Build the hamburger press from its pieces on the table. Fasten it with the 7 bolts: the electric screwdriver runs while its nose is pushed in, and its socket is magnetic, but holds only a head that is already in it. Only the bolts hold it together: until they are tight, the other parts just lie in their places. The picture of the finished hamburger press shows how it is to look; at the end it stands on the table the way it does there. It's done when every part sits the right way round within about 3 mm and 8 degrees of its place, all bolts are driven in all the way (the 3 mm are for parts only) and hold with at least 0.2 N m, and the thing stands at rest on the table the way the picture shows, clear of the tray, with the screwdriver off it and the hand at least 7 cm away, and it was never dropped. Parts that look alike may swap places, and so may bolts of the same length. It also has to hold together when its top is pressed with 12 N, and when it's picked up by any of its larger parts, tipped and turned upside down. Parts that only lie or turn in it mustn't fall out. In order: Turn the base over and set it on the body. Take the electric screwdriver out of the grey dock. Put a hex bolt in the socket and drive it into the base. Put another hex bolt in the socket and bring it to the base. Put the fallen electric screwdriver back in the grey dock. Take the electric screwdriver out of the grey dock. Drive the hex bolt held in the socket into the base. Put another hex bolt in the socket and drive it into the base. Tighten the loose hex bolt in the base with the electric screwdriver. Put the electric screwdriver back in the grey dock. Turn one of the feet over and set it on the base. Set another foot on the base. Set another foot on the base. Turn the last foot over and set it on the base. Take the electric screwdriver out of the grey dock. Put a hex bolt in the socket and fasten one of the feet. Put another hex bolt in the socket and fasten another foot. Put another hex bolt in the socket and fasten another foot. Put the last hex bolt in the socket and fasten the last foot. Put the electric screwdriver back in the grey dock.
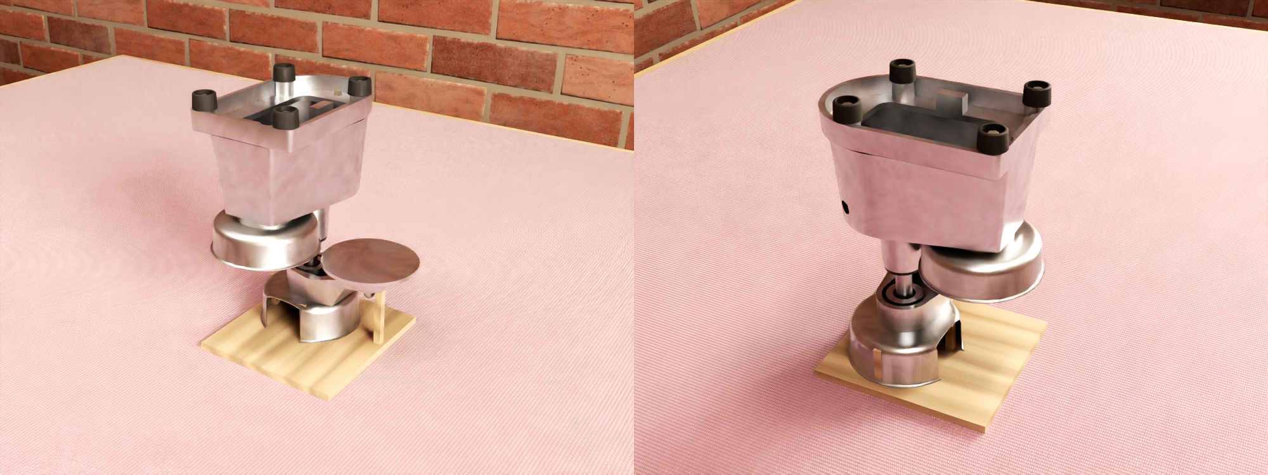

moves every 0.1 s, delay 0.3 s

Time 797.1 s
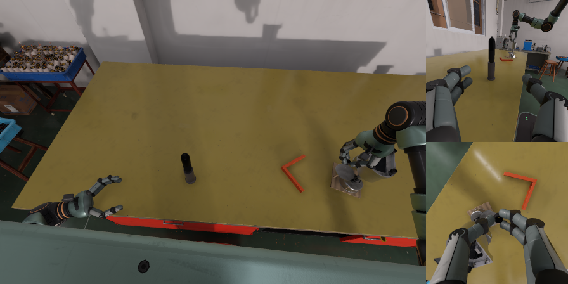C558 R621646323499600500424499564007t500488646i512511647m488512646e613607249 L414665302595498533533500405089t500554646i512447647m488448647e387611235

R535498520501468499500
R535501519500468499500
R533503517500471499500
R527503514500475499500
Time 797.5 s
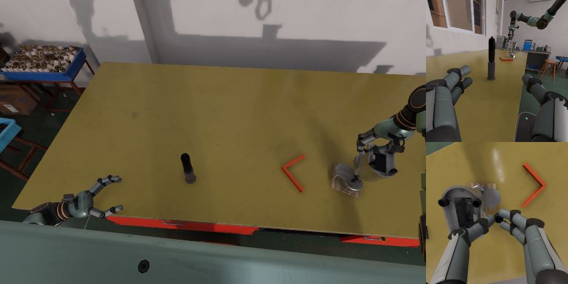C558 R636643332499600500403499524007t500488646i512511647m488512646e614602259 L414665302595498533533500405089t500554646i512447647m488448647e387611235

R520503511501481499500
R513502507501488499500
R506501502500494499500
R502499500
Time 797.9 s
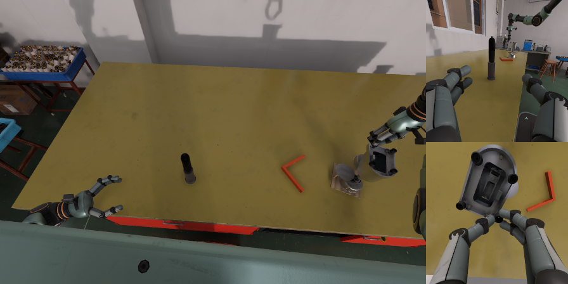C558 R649644339499600499401498485007t500488646i512511647m488512646e612596269 L414665302595498533533500405089t500554646i512447647m488448647e386611235

hold
hold
hold
hold
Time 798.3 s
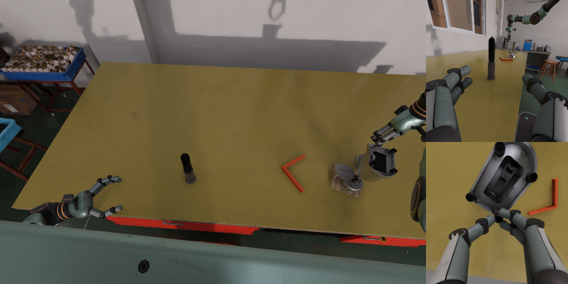C558 R651645341499600499403499477007t500488646i512511647m488512646e612595271 L414665302595498533533500405089t500554646i512447647m488448647e387611235

Rm500498500
hold
hold
Rm500497499
Rt500504498
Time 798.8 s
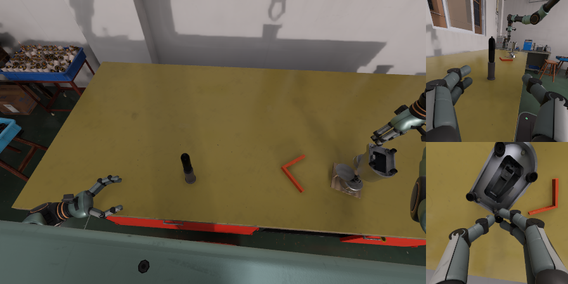C558 R651645341500600499403499478007t500488645i512511647m488512647e612595271 L414665302595498533533500405089t500554646i512447647m488448647e387611235

hold
hold
hold
hold
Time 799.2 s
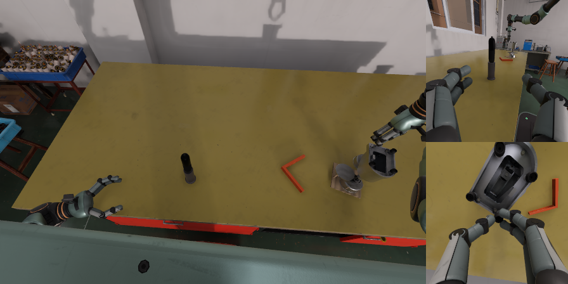C558 R651645341500600499403499478006t500488645i512511647m488512647e612595271 L414665302595498533533500405089t500554646i512447647m488448647e387611235

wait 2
R499501500
R498502500
R497505501
R497507501
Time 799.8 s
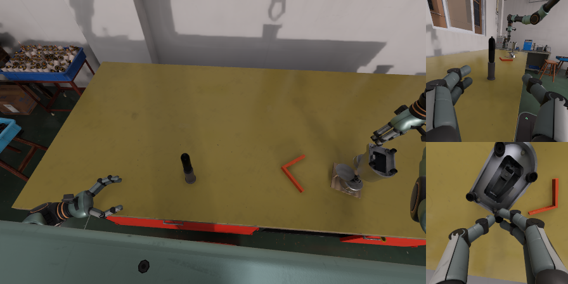C558 R651645341500600499403499478006t500488645i512511647m488512647e612595271 L414665302595498533533500405089t500554646i512447647m488448647e387611235

R497508501
R499506500
R499504500
R500502499m500496498
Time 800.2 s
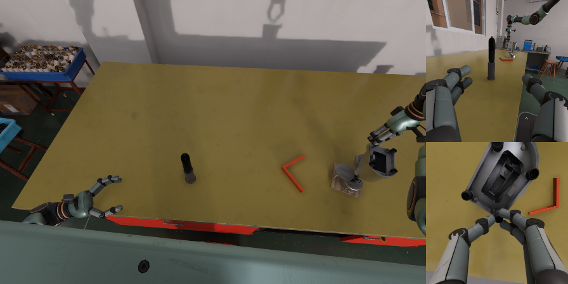C558 R650648342499600499403499478006t500488645i512511647m488512647e611596272 L414665302595498533533500405089t500554646i512447647m488448647e387611235

hold
hold
Rm500497499
hold
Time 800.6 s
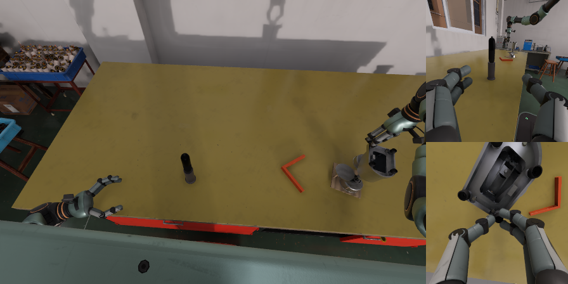C558 R650649342500600499403499478006t500488645i512511647m488511646e610596272 L414665302595498533533500405089t500554646i512447647m488448647e387611235

hold
hold
R500500499
R500501499
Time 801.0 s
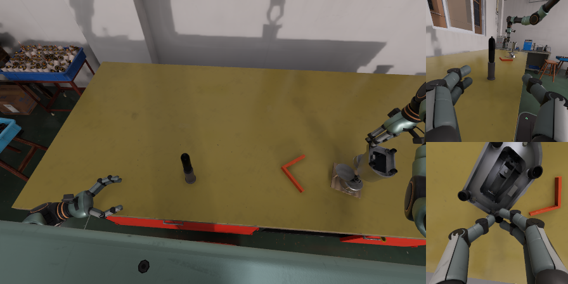C558 R650649342500600499403499478006t500488645i512511647m488511646e610596272 L414665302595498533533500405089t500554646i512447647m488448647e387611235

hold
R499501499
hold
R499501499
hold
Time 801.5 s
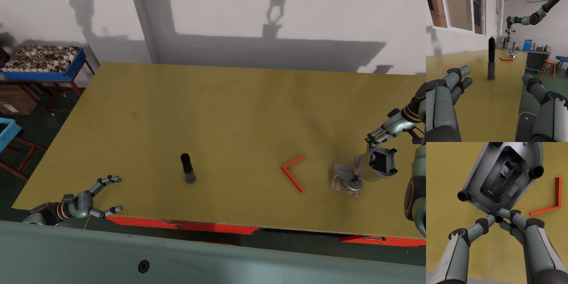C558 R650650342500600499403499478006t500488645i512511647m488511646e610596272 L414665302595498533533500405089t500554646i512447647m488448647e387611235

R500501499
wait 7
Rt500502499i500498499m500498499
Rt500501500i500499500m500499500
Rt500499500i500501500m500501500
Rt500497500i500503500m500503500
Rt500496500i500504500m500504500
Rt500493500i500507500m500507500
Rt500492501i500506500
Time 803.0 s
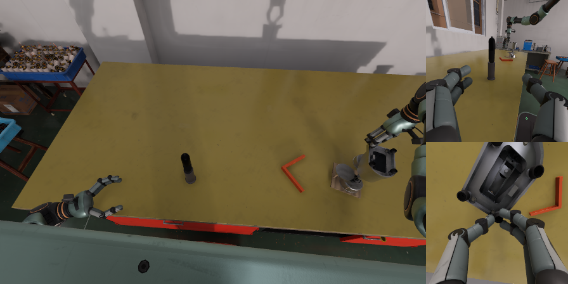C558 R650650342500600499403500478009t500487645i512512647m488512646e610596273 L414666302595498533533500405089t500554646i512447647m488448647e387611235

Rt500493501
Rt500498500i500505501
Ri500505501
Rt500501500i500506501
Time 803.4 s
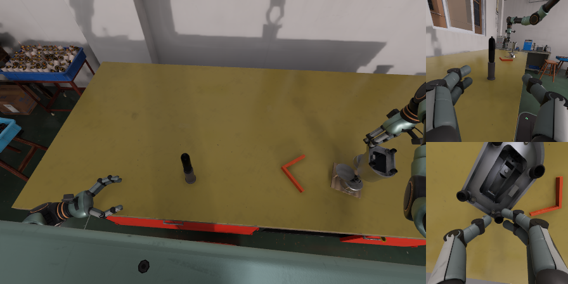C558 R650650342500600499403499478021t500480645i512516646m488519646e610596272 L414665302595498533533500405089t500554646i512447647m488448647e387611235

hold
Ri500506502
hold
Ri500506502
Ri500507502
Ri500507503
hold
hold
Ri500508503
hold
hold
Ri500509502
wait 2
Ri500510503
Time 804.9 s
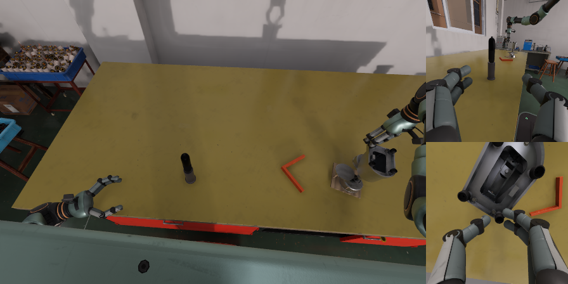C558 R650650342500600499403500477022t500480645i512518647m488519646e610596273 L414665302595498533533500405089t500554646i512447647m488448647e387611235

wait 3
Ri500510503
hold
Ri500511502
hold
hold
Ri500511503
hold
Ri500506502
Ri500505502
Ri500504501
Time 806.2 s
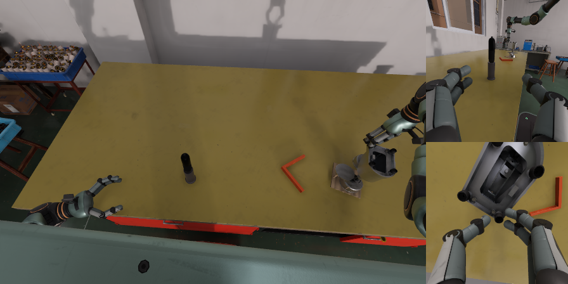C558 R650650342500600499403499477024t500480645i512523647m488519646e611596273 L414666302595498533533500405089t500554646i512447647m488448647e387611235

Ri500503501
Ri500502501 Lt500502500i500498500m500498500
R500501499i500502501 L502499500t500504500i500496500m500496500
R500499499i500501501 L505499502500501500500t500502500i500498500m500498500
R500495499i500500501 L511499506t500508500i500492500m500492500
R500489499 L518499511500502500500t500503500i500499500m500498500
R500485499i500497499 L526500516500504501500t500509500i500491500m500491500
R500484499i500496498 L533500520500505501500t500507499i500493499m500493499
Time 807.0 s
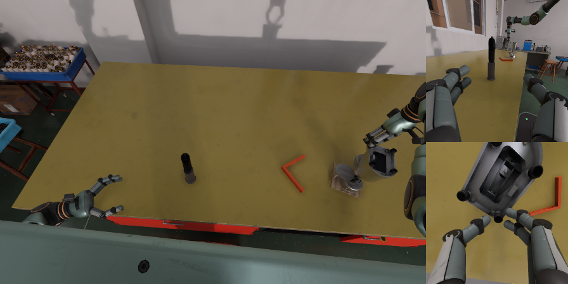C558 R650650342499600499403499477024t500480645i512523648m488519646e610596273 L415665303595498532532500405095t500556646i512445647m488445647e387612235

R501487499 L537501522500505501500
R501490499 L540500524500505501500
R501494499i500499500 L541499525500505501500t500501500m500498500
L542499525500505501500i500499500
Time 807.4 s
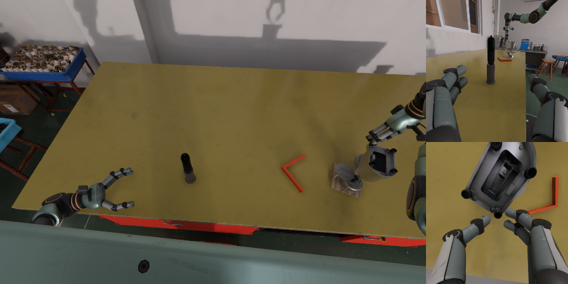C558 R650644342500600499403499478023t500480645i512521647m488519646e611595272 L427666310596499527527500404112t500565646i512436647m488437647e393617239

L541499523500505501500
L538499521500504501500
L534500516500503501500
L529500511500502501500
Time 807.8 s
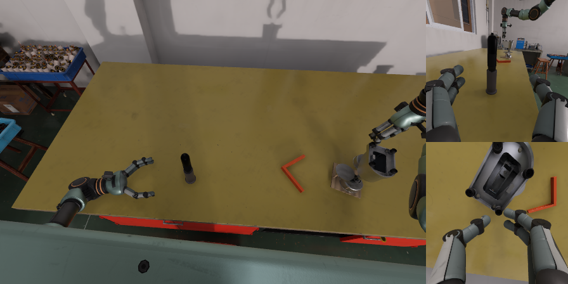C558 R650642342500600499403499478022t500480645i512519647m488519646e612594272 L444666320598500519519501402116t500567645i512434646m488434646e402623246

L521500506
L514499502500501500500
L507500500
hold
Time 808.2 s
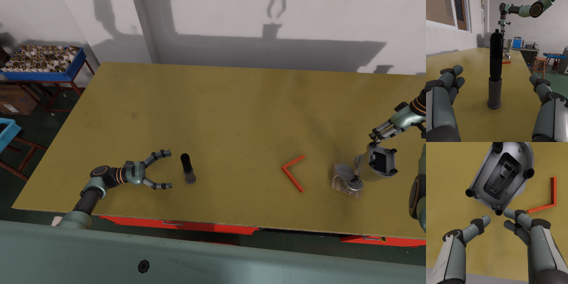C558 R650643342500600499403499478022t500480645i512519647m488519646e611594272 L458666326599501515515501401116t500567645i512434646m488434647e410626250

hold
L499499499
hold
hold
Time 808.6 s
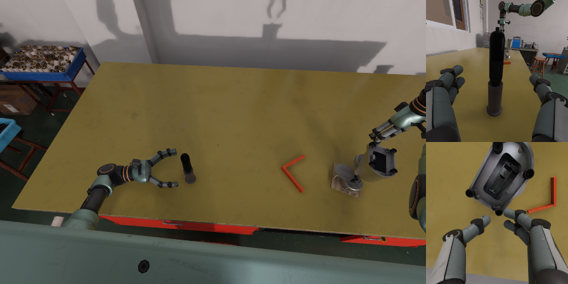C558 R650643342500600499403499478022t500480645i512519647m488519646e611594272 L460666327599501515515501401116t500567645i512434646m488434647e411627251

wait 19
Lt500496500i500504500m500503500
L502500500t500495501i500504501m500503501
L505501500500500499500t500489502i500508502m500508502
L510502501499499499500t500482502i500514502m500513502
L514503502499499499500t500480501i500516502m500516502
L516502502t500481500i500516501m500516501
L515501502t500486499i500512500m500513500
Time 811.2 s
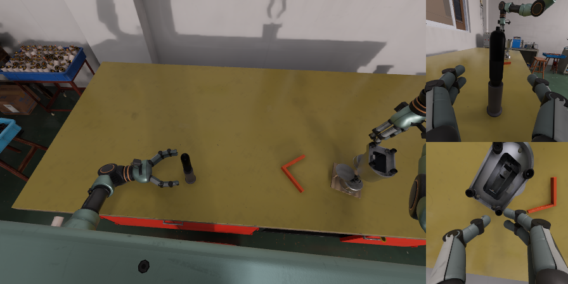C558 R650643342500600499403499478022t500480645i512519647m488519646e612594272 L462667327599500515515500401104t500560647i512439647m488439648e413627251

L514499501t500489498i500511499m500511499
L512499501t500489497i500511498m500511498
L509499500t500486496i500514497m500513497
L506499500500500499500t500506500i500499499m500500499
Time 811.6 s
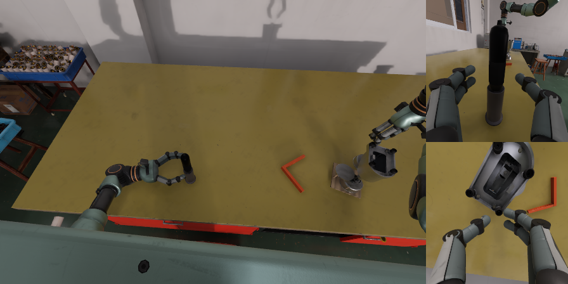C558 R650643342499600499403499478022t500480645i512519647m488519646e611594272 L468668328599499516516499401064t500538647i512457649m488457649e417628252

hold
Lm500494500
hold
hold
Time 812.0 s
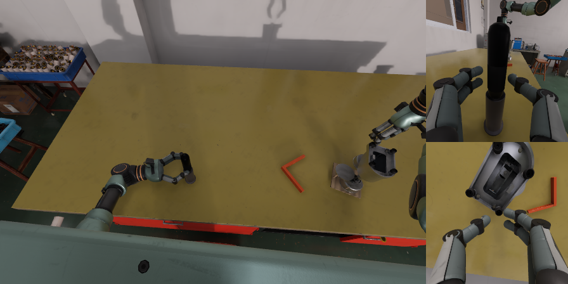C558 R650643342499600499403499478022t500480645i512519647m488519646e611594272 L472668329599499515515499401053t500535645i512464647m488464647e419629252

hold
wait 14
L499499500500500501500
L498499500500500502500
L498499499500500503500
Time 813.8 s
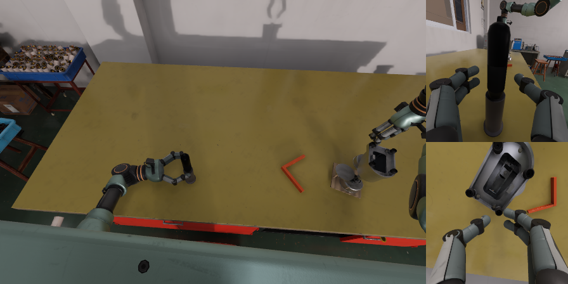C558 R650643342499600499403499478022t500480645i512519647m488519646e611594272 L472668329599499515515499401061t500539646i512461647m488461647e419629252

hold
L499499499
hold
Lt500495500i500505500m500505500
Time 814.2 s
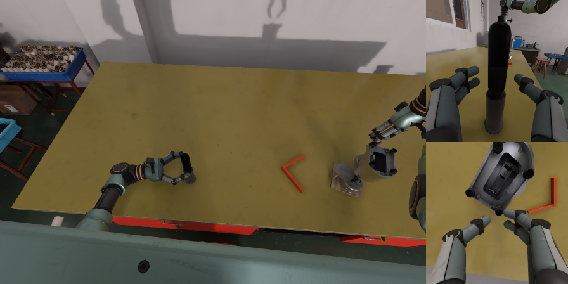C558 R650643342499600499403499478022t500480645i512519647m488519646e611594272 L472668329599502515515500401061t500539646i512461647m488461647e418629251

hold
Lt500495500i500505500m500505500
Lt500495500i500505500m500505500
Lt500494500i500505500m500505500
Lt500494500i500505500m500505500
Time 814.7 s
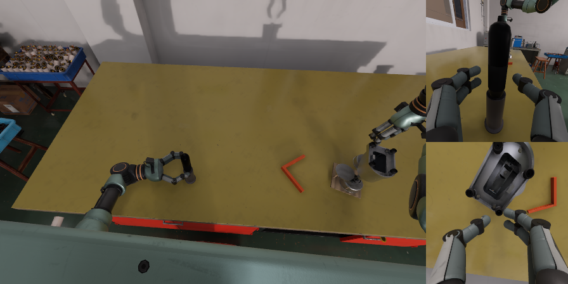C558 R650643342499600499403499478022t500480645i512519647m488519646e611594272 L471668329599502515515499401053t500535646i512465647m488465647e418629251

Lt500494500i500505500m500505500
Lt500494500i500505500m500505500
Lt500494500i500505500m500505500
Lt500494500i500505500m500505500
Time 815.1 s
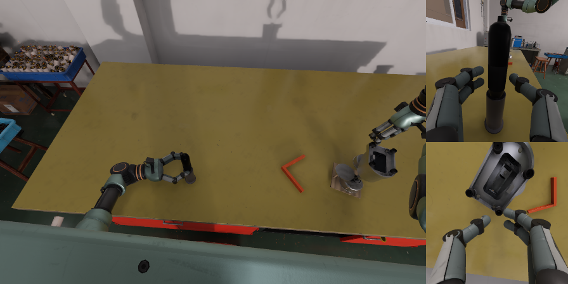C558 R650643342499600499403499478022t500480645i512519647m488519646e611594272 L471668329599502515515500401041t500529646i512471647m488471647e418629251

Lt500494500i500505500m500505500
Lt500499500i500505500m500505500
Lt500497499i500501500m500501500
Lt500488496i500508498m500507498
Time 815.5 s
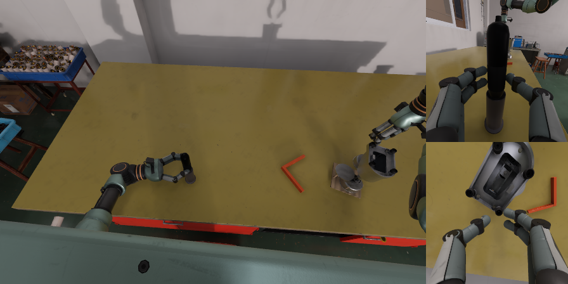C558 R650643342499600499403499478022t500480645i512519647m488519646e611594272 L471668329599502515515499401031t500523646i512476647m488476647e418629251

Lt500478491i500514495m500514495
Lt500473488i500520493m500519493
hold
Li500520493m500519493
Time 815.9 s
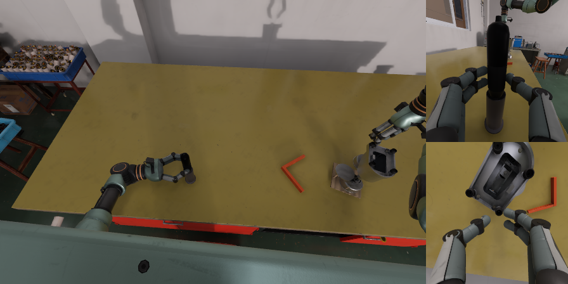C558 R650643342499600499403499478022t500480645i512519647m488519646e611594272 L471668329599502515515499401028t500522646i512477647m488477647e418629251

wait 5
L499496500
L499492500
L500486500
L501480499
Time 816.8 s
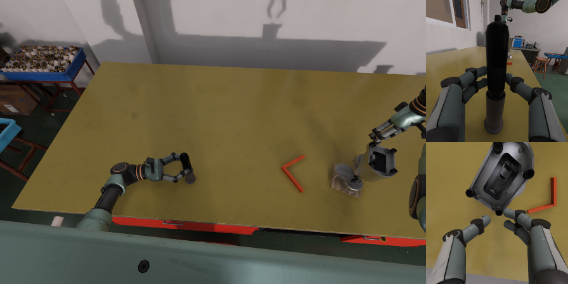C558 R650643342499600499403499478022t500480645i512519647m488519646e611594272 L472668329599502515515499401027t500521645i512477647m488478646e418629251

L501472499
L500465500
L499459500
L499458499
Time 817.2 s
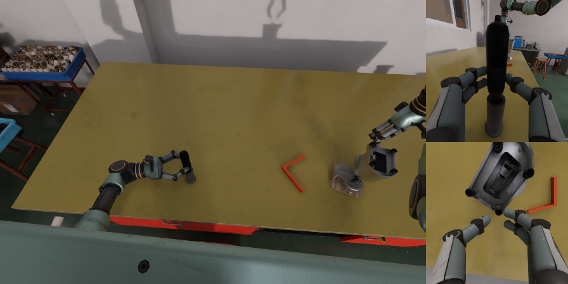C558 R650643342499600499403499477022t500480645i512519647m488519646e611594272 L472662329599502515515499401027t500521645i512477647m488477646e416628247

L499459499500501499500
L499466499
L499474500
L499484499
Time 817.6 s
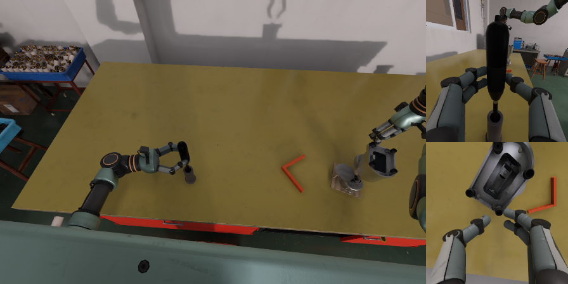C558 R650643342499600499403499478022t500480645i512519647m488519646e611594272 L472646329599502515515499401027t500521645i512477647m488477646e410626243

L500492499
hold
hold
hold
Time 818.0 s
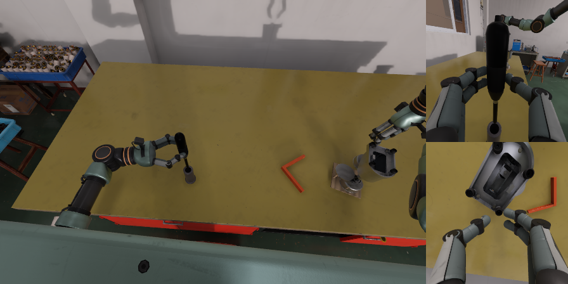C558 R650643342499600499403499478022t500480645i512519647m488519646e611594272 L472637329599502515515499401027t500521645i512477647m488477646e407625243

hold
hold
hold
hold
hold
Lt500476490
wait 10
Li500520492
hold
hold
Li500520493
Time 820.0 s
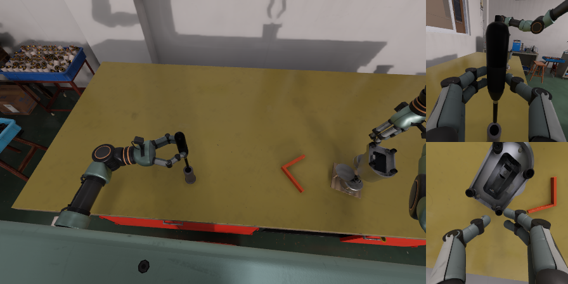C558 R650643342499600499403499478022t500480645i512519647m488519646e611594272 L472637329599502515515499401027t500521645i512477647m488477646e407625243

hold
hold
hold
hold
hold
Lm500520493
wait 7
B500499500
B500495500
B500488500
B500480500
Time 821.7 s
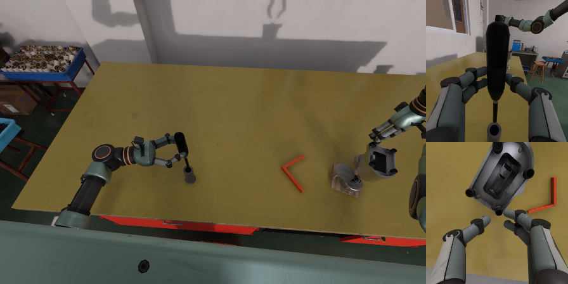C558 R650643342500600499403499478022t500480645i512519647m488519646e612594272 L472637329599502515515499401027t500521645i512477646m488478646e407625243

B500472500
B500464500
B500457500
B500451500
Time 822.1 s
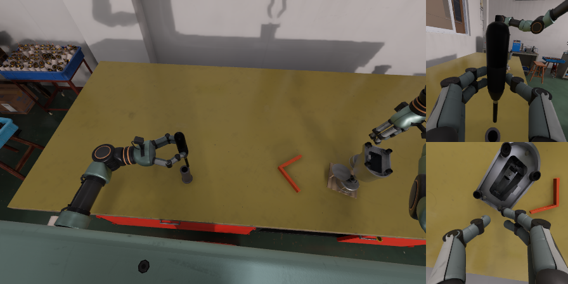C558 R650642342500600499403500478022t500480645i512519647m488519646e611594272 L472637329599501515515499401027t500521645i512477646m488478646e406625243

B500445500
B500440500
B500436499
B501430499
